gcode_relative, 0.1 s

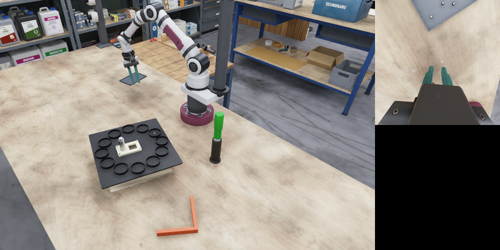R 91 -408 69, -6 16 -98, -92 38 12, 20. Camera 798 796 810, -54 -58 -61, -74 67 1

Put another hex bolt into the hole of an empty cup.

G91 G1 X-8.3 Y-20.8 Z-3.4 A-2.9 B0.1 C-1.3 S20.1
